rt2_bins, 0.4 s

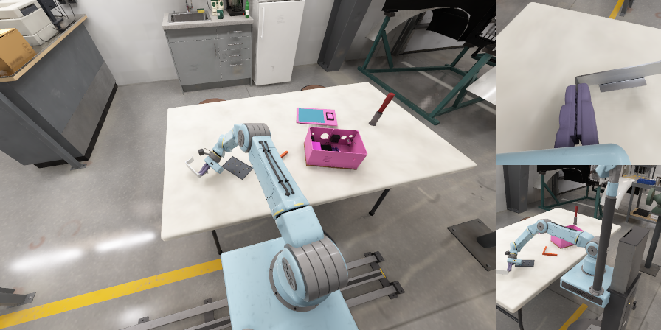R 609 252 817, -43 77 -47, 85 52 8, 0. Base. Camera 14 166 1564, 61 -16 -78, -25 -97 0

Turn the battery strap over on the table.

0 121 128 116 128 147 123 254 128 128 128
